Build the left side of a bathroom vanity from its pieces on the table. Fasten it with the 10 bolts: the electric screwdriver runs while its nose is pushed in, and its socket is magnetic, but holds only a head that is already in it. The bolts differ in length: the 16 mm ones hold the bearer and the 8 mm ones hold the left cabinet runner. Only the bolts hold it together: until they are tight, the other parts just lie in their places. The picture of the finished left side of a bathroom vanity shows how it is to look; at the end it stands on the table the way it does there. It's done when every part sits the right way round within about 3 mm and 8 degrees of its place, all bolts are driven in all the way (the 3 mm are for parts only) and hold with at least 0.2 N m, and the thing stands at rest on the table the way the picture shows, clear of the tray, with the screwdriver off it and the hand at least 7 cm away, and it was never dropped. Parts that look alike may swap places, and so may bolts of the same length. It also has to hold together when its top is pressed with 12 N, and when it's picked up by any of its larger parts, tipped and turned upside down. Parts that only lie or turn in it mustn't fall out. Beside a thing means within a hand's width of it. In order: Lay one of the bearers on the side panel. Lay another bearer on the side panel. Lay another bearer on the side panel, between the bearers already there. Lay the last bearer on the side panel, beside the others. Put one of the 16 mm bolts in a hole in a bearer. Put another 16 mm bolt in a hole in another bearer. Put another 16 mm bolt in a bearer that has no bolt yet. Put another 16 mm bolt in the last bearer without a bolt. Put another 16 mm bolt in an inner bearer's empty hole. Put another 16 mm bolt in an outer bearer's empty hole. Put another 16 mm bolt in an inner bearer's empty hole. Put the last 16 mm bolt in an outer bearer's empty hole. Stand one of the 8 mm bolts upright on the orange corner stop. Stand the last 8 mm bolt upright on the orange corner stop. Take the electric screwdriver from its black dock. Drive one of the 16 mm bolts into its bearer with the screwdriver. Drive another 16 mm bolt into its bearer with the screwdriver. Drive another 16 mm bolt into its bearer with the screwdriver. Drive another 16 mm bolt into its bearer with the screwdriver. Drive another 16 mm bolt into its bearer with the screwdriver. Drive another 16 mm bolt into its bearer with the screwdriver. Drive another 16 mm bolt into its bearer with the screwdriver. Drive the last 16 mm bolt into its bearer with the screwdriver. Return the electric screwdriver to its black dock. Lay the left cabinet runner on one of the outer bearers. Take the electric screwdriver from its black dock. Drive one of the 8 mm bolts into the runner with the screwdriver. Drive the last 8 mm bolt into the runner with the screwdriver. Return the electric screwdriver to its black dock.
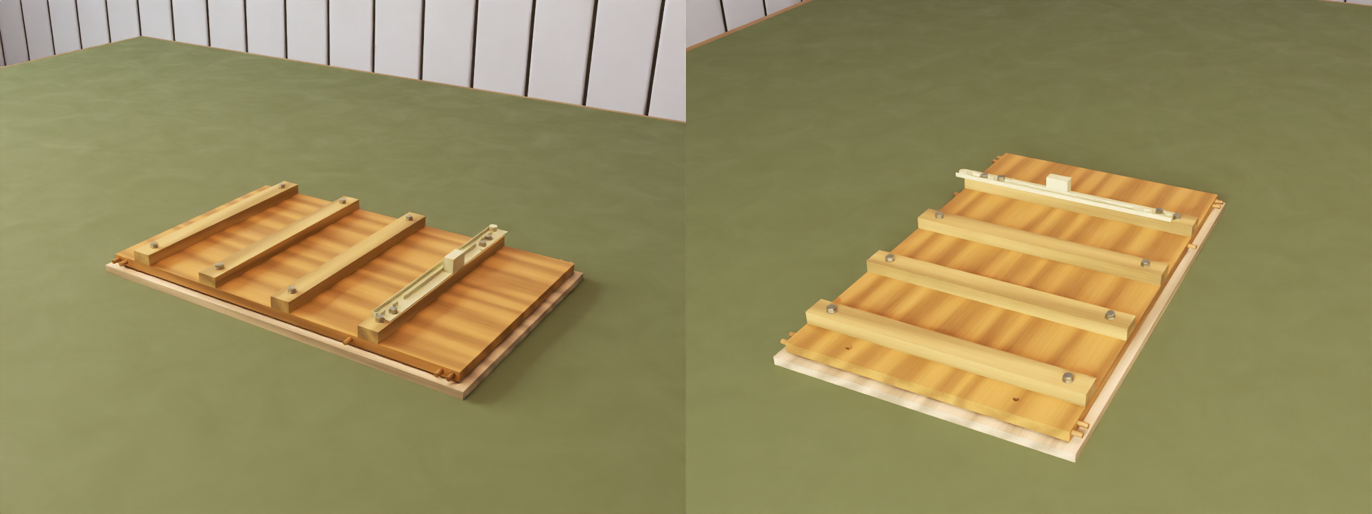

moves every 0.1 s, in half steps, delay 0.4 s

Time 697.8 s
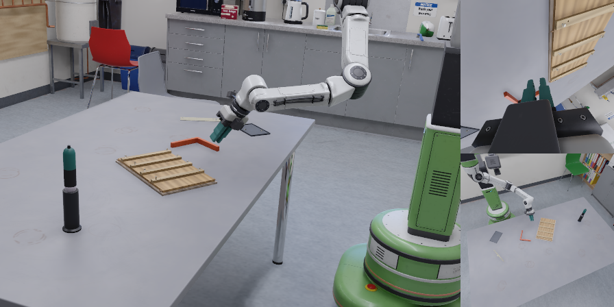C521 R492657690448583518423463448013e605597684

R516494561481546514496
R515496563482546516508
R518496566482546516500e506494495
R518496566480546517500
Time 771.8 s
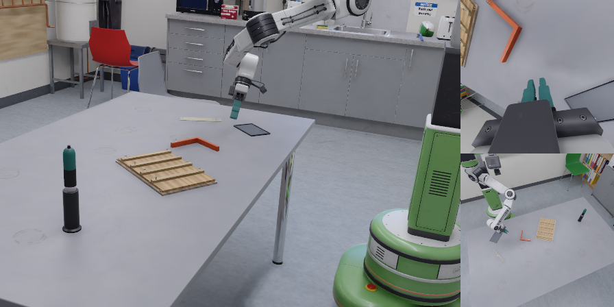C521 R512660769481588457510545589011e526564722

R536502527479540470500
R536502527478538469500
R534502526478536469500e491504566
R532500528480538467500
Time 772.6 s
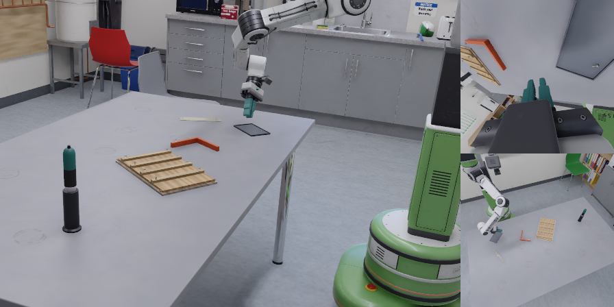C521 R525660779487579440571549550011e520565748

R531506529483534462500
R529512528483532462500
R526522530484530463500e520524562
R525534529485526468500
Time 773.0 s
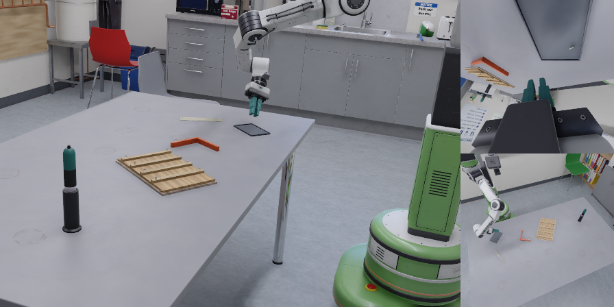C521 R532660785490573432592532522011e521568761

R518544521490520477500
R513546512494512484500
R507540505
R503530503
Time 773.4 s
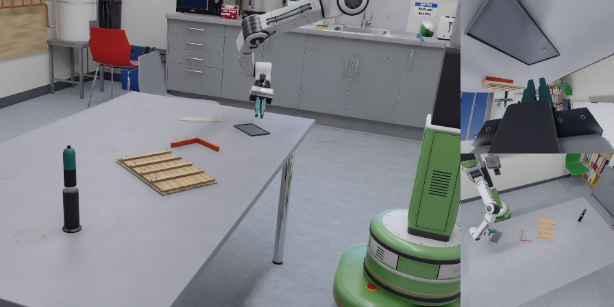C521 R538665792493566425600508498011e525573774

R501518502
R500508500
hold
R500500500
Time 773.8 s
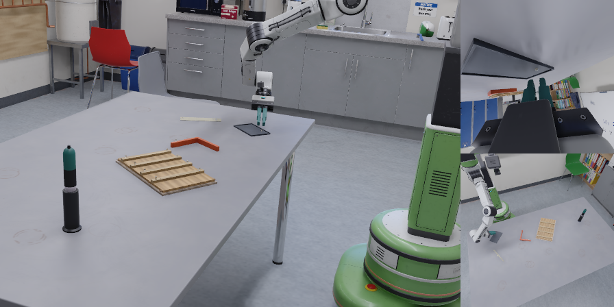C521 R540673793494564424600500492011e530580778

hold
hold
hold
hold
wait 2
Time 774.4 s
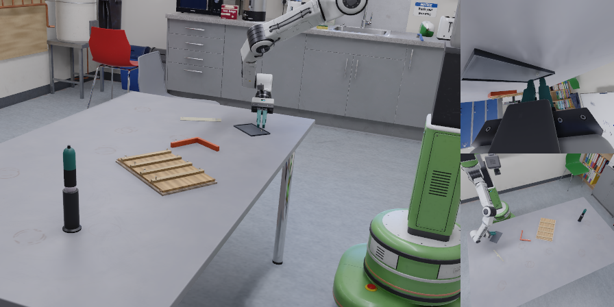C521 R540674793494565424600500492011e530581778

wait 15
R502502499
R503504497
R506508498
R506510498
R503510497
R499506498
R497504500
hold
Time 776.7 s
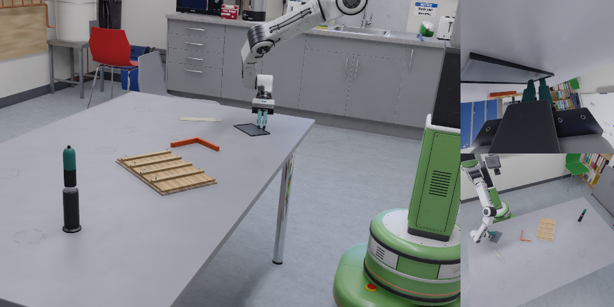C521 R541676793494565424600500492011e531582778

R500502500
hold
R500502500
hold
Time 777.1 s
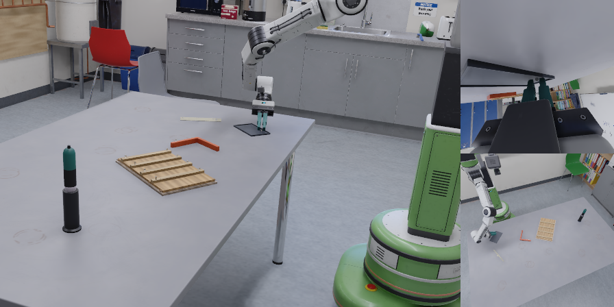C521 R540677793494565424600500492011e532582778

R500500500
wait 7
R502500499500500500497
hold
hold
hold
R500500500500500500497
hold
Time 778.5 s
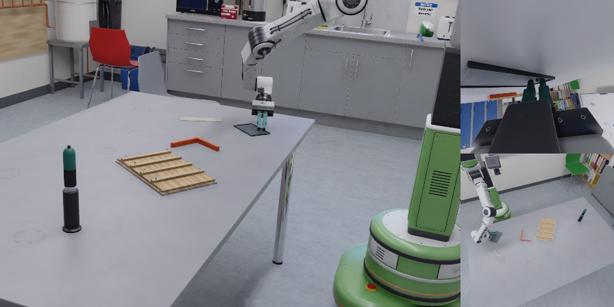C521 R540677793494565424600500492011e532583778

hold
hold
hold
hold
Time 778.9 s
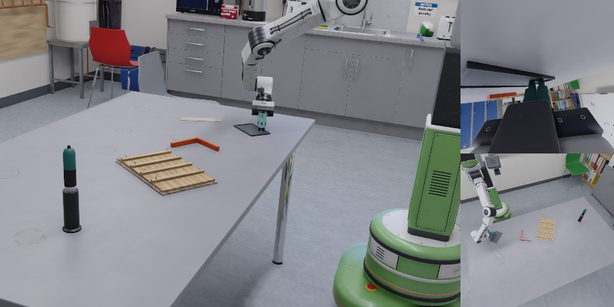C521 R540677793494565424600500492006e532583779

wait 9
R500496500
R500490500
R498478501
R498466501
R495452497503500500500
R487440488507498505500
R471442472516494510500
R453456458525492513500e461438412
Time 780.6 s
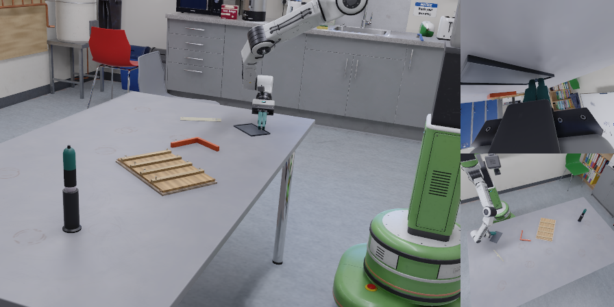C521 R540674793494565424600500492006e530580777

R438472448530488516500
R432484443533486519500
R430490441536484519500
R430490444537486518500e500452375
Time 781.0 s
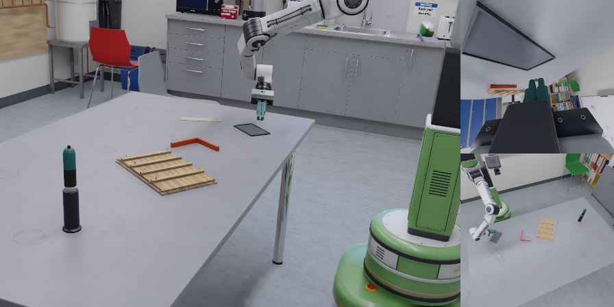C521 R536663789492571430600506495006e522569764

R427492444537486515500
R425494444537484515500
R423496442539482514500
R425500444537482513500e545482390
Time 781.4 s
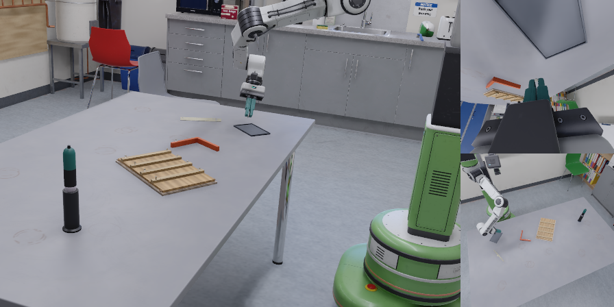C521 R519659775487587452597520510006e520559738

R423504445537484513500
R426504448539484511500
R427504450539482508500
R425506451541482507500e557524435
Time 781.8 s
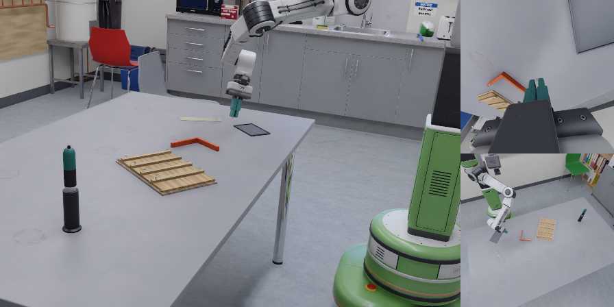C521 R505659765483595472593524526006e527554713

R425508454541482507500
R425508454539482506500
R429516455538484504500
R436528457535486504500
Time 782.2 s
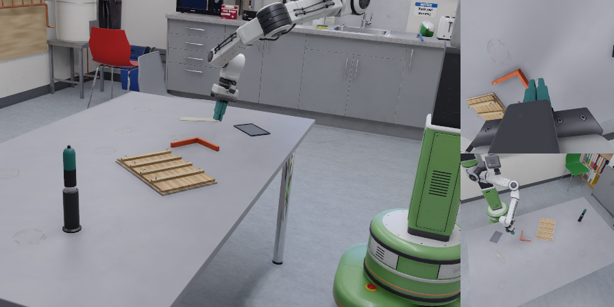C521 R489659754478598497587521545006e539556696

R453540467527490503500
R472548480517494501500
R486546491510496499500
R495536497506498500500
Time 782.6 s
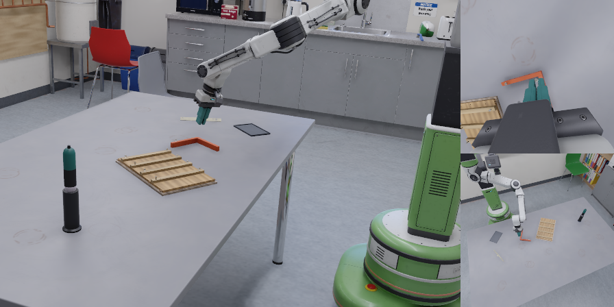C521 R473662744474594521580509560006e549569691

R497524500
R500514500
R501508502e497500500
hold
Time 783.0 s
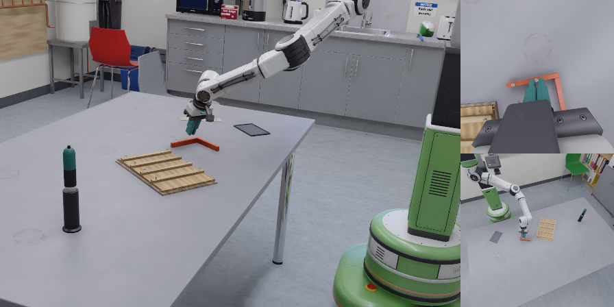C521 R467671739472591531577502564006e552581695

R501500502
hold
hold
hold
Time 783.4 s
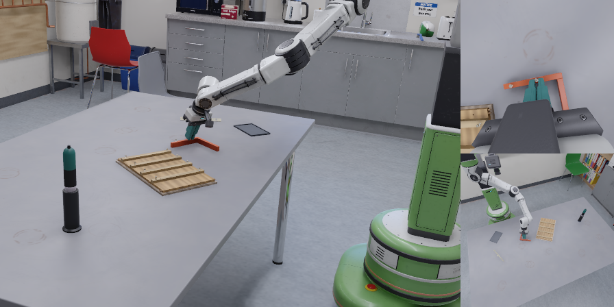C521 R467674739472591531577502564006e552582696

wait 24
R501502502
R503508500
R503510500
R503506500
R503502500
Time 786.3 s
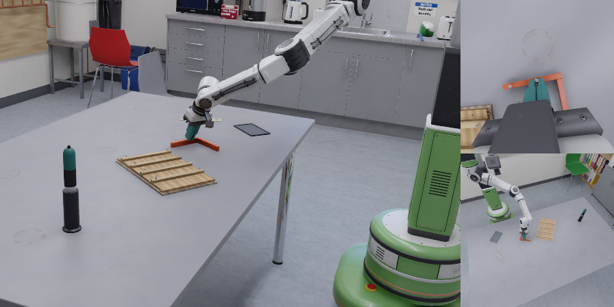C521 R467674739472591531577502564006e552582696

R502502499
hold
hold
hold
